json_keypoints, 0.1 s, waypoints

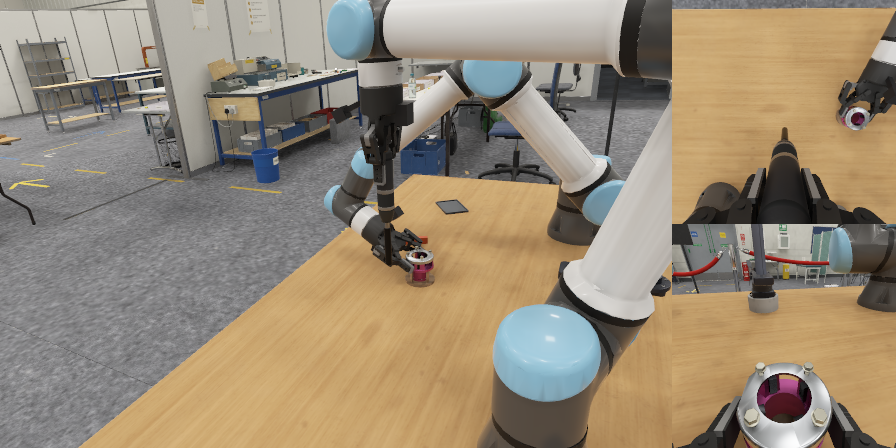R 392 -22 52, -89 21 -41, 23 97 0, 68. L 374 185 347, 0 1 -100, 0 -100 -1, 32. Camera 34 938 586, 48 -79 -38, -87 -49 -8
{"right": {"points": [498.8, -47.7, 101.0, 382.2, -64.9, 51.7, 402.4, 20.4, 52.1]}, "left": {"points": [374.1, 183.7, 466.9, 374.3, 159.0, 346.5, 374.3, 211.4, 347.2]}}

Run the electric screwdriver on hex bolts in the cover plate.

{"right": {"points": [498.6, -47.1, 100.9, 383.1, -59.5, 51.6, 401.1, 16.3, 51.9]}, "left": {"points": [372.4, 94.0, 449.2, 373.3, 84.3, 329.2, 373.4, 104.3, 329.3]}}
